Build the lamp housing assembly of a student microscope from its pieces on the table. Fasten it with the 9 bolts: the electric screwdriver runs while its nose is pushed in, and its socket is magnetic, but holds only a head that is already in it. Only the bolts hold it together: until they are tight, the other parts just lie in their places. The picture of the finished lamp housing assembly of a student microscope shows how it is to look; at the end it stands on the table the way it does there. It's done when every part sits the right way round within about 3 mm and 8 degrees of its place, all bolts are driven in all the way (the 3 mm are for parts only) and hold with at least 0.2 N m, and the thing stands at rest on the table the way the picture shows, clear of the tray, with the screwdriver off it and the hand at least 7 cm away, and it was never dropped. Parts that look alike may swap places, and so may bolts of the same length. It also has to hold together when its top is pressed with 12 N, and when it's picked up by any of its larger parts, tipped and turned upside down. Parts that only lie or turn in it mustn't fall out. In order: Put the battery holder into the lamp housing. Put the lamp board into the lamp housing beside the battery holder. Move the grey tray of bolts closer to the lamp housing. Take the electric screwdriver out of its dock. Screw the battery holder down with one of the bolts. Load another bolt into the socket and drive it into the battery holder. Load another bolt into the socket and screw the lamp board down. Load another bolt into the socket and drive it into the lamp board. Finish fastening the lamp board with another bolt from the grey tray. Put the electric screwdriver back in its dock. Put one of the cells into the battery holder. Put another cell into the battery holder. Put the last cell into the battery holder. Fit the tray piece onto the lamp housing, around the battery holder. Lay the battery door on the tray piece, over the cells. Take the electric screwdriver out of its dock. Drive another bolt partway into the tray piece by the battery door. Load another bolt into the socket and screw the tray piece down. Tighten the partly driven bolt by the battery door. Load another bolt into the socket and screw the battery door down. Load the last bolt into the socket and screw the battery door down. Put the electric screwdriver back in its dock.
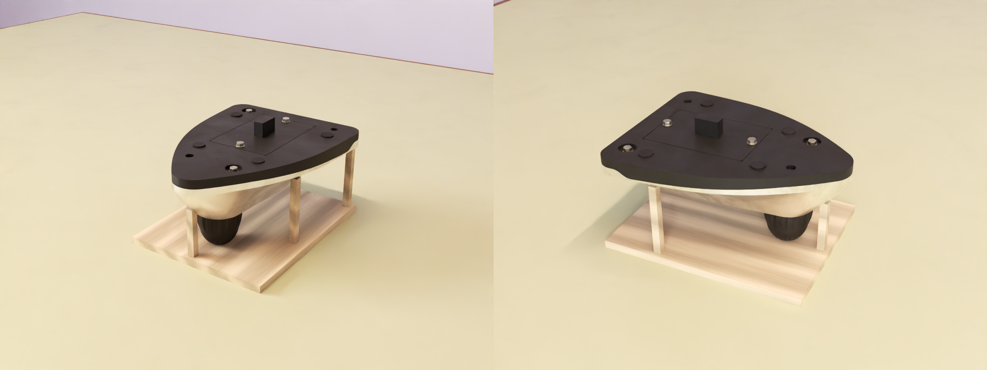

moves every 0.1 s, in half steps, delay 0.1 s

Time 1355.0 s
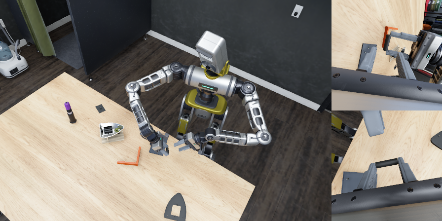C550 R515827445555583493501491400048e461773516 L528819445419559495441420508045e644785443

R486494509510516502500
R471490517520532503500
R457488524528546503500
R447488530536558502500e481474535
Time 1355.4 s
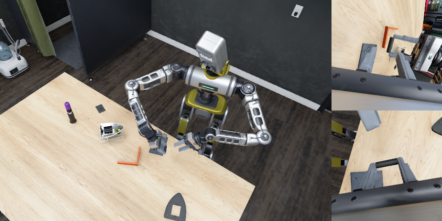C550 R510826447553585493483502401048e459771519 L528819445419559495441420508045e644785443

R441490534540568504500 Le500492498
R439492537540572504500
R437494537540572504500
R435498535540574502500
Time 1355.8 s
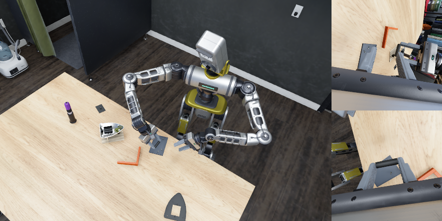C550 R497824455546588493437527427048e455765527 L528819445419559495441420508045e644784443

R437498535536576504500
R437502537536576504500
R437504537534576505500
R437506535532576505500
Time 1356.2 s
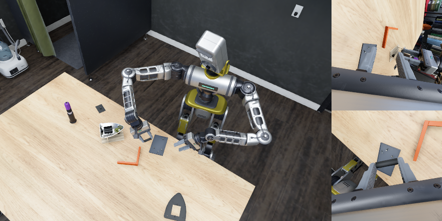C550 R483824463540592493409538483048e453763536 L528819446419559495441420508045e644784443

R439506537530576505500
R437506537530578505500
R437508537528578505500e497490532
R437510535526578505500
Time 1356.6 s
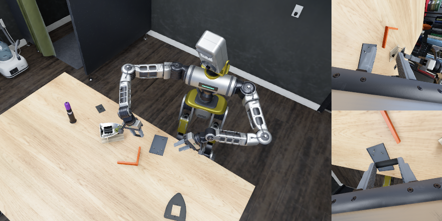C550 R469825471532594493417532545048e451762545 L528819445419559495441420508045e644784443

R437510535524580507500 L500500500
R436512539524580507500
R438510539522580505500
R437512537518580505500
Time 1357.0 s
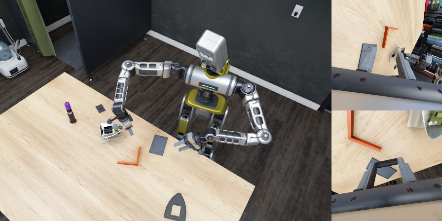C550 R456827478525597494452518586048e451761551 L528819445419559495441420508045e644784443

R435514535518582507500
R437516537516582507500
R437516537514582507500
R437518537512582507500
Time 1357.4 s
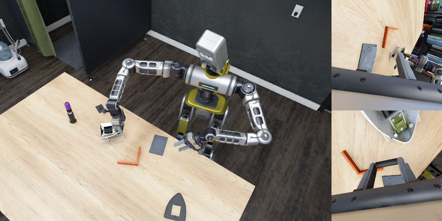C550 R442830486517598494511504599048e451762557 L528819445419559495441420508045e644784443

R437520535512582507500
R437524537510582508500
R437526535506582508500
R441528532506576508500
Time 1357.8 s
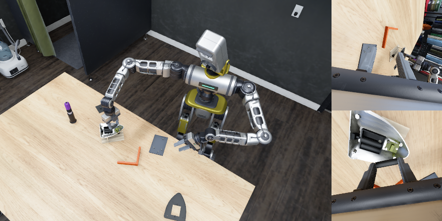C550 R426836495507600495574498567048e452762560 L528818445419559495441420508045e644784443

R449526530504568506500
R463520522502550504500
R477514513502532504500
R488508506502516504500
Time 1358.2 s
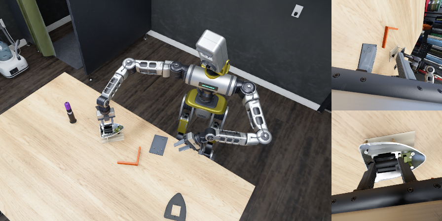C550 R416841500502600496596499528048e452764560 L528818445419559495441420508045e644784443

R496502502500504502500
hold
R500500500
hold
hold
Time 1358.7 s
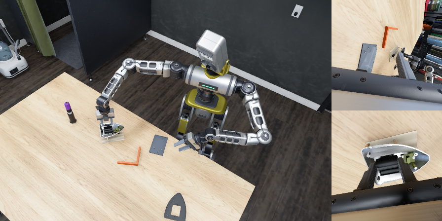C550 R415842501501600496597500524048e452764560 L528818445419559495441420508045e644784443

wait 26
R502502496
R504504494500502500500
R504506492
R504506494
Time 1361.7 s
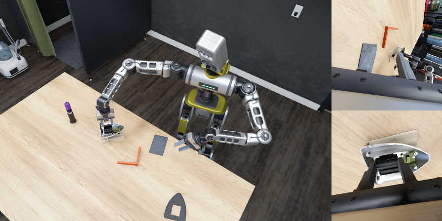C550 R416842500501600496597500523048e452764560 L528818445419559495441420508045e644784443

R502504496
hold
hold
hold
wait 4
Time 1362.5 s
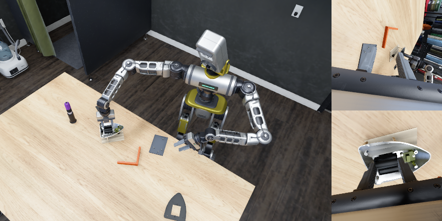C550 R416843499501600496597500523048e452764559 L528818445419559495441420508045e644784443

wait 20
R500502500500500502500
R498502498498500506500
R498502500498500508500
R498504502
R500506500
